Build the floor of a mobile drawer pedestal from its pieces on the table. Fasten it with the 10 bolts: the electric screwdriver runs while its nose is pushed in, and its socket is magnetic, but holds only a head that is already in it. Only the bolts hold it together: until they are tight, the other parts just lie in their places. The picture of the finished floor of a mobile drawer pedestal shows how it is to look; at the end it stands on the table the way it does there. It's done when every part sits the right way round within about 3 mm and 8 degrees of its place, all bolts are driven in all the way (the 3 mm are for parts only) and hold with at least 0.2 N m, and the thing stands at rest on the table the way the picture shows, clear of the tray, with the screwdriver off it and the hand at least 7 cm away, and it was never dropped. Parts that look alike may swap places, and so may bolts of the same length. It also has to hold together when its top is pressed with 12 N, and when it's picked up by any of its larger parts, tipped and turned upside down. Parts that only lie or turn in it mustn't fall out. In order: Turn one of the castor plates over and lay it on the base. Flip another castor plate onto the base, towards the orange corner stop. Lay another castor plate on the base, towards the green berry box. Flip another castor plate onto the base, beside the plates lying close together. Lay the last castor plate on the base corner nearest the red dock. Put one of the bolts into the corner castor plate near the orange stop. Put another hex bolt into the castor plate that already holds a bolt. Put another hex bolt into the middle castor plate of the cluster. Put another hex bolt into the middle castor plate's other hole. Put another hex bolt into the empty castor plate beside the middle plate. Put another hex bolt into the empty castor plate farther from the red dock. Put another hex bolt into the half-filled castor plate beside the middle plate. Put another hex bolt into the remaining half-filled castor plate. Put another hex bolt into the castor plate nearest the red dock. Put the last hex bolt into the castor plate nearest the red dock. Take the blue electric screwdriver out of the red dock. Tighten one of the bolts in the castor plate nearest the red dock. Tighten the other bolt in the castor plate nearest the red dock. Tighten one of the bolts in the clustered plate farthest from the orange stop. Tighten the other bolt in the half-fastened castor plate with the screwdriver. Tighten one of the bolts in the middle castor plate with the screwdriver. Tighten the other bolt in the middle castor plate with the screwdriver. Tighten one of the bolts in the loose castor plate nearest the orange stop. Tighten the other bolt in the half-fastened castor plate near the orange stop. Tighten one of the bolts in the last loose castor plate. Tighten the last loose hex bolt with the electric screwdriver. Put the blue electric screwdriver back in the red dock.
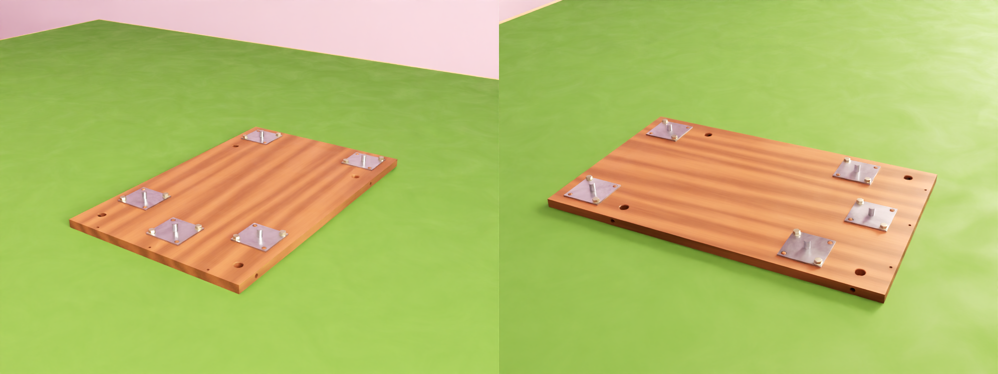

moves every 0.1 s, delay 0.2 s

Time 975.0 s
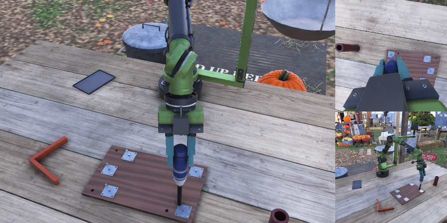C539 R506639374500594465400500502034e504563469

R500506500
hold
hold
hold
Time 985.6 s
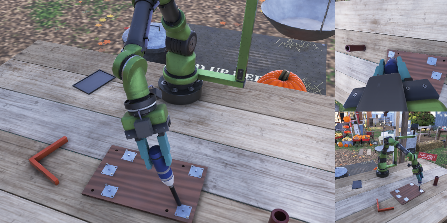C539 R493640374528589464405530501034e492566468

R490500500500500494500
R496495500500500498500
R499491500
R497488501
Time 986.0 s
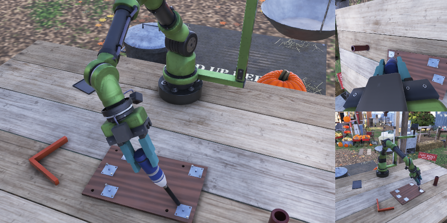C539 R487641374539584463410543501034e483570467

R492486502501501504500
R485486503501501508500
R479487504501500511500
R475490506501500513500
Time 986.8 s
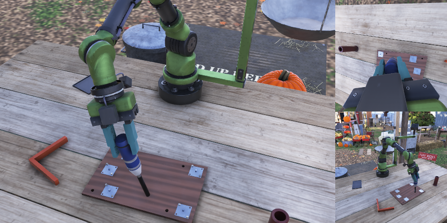C539 R474633377518592464402521503034e487566470

R481498505500500510500
R486499504500500507500
R492503503500500504500
R497505501500500502500
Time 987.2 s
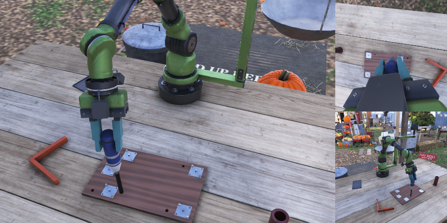C539 R465632380502593464400504503034e490564472

hold
R500501500
hold
hold
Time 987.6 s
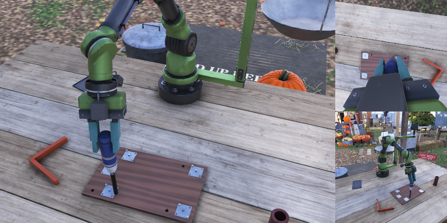C539 R464634380499593464400501503034e490564472

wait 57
R496502502500503500500
R491505503500506500500
R491505502500507500500
R495504501500507501500
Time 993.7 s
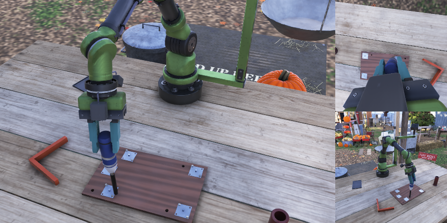C539 R463634380499593464400501505034e490564472

R499503500500507501500
R499502500500507500500
R500504499
R499507499
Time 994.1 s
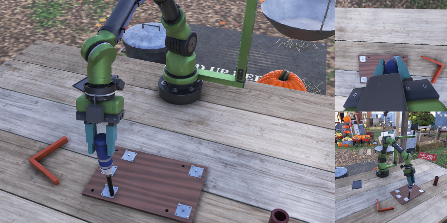C539 R461637381494593465401500515034e490564472

R500507500
R500506501
hold
R500506500
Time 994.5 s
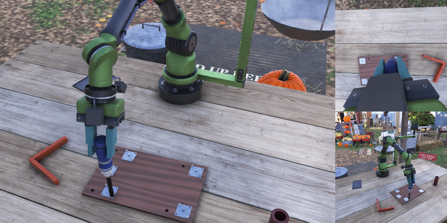C539 R461638380493593465402500519034e491565471

hold
hold
hold
R499505500
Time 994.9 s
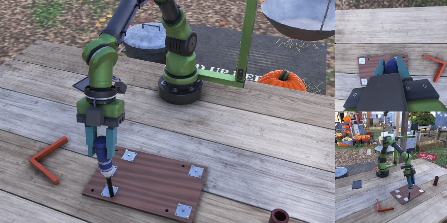C539 R461638381494593465402500519034e490565471

hold
hold
R500504500
R500505499
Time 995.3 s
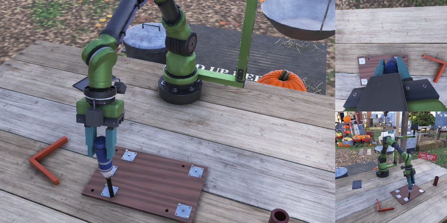C539 R460639381494593465402501519034e490565471

hold
R500505500
hold
hold
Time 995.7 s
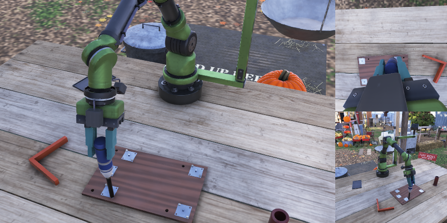C539 R460639380494594465402500519034e490565470

R499505500
R499506500
hold
hold
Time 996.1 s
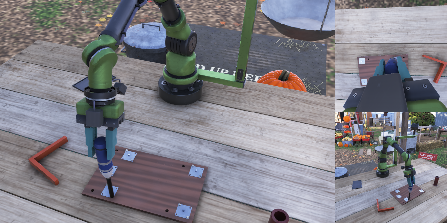C539 R460639380494594465402500519034e490565471

R500505500
hold
hold
hold
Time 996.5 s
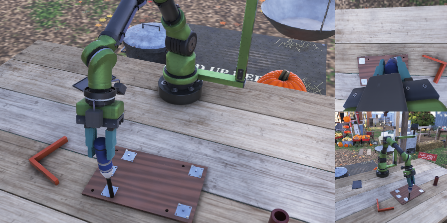C539 R460639380494594465402501519034e490565471

R500505500
hold
hold
R499505500
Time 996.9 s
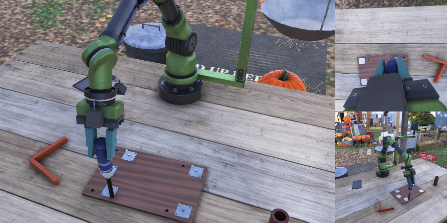C539 R460639380494594465402501519034e490565471

hold
hold
hold
hold
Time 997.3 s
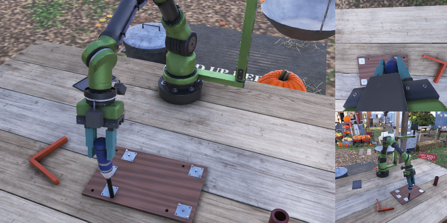C539 R460639381494594465402501519034e490565471

hold
hold
hold
hold
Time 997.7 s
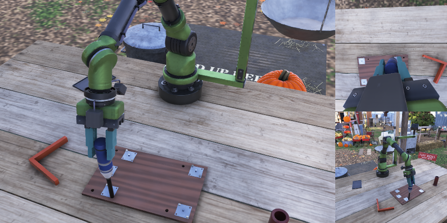C539 R460639380494594465402501519034e490565471

hold
hold
hold
hold
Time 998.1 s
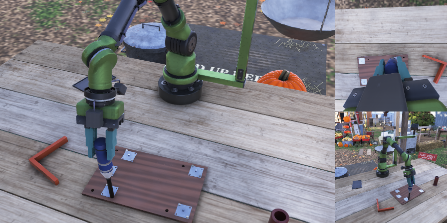C539 R460639380494594465402501519034e490565471

hold
hold
hold
hold
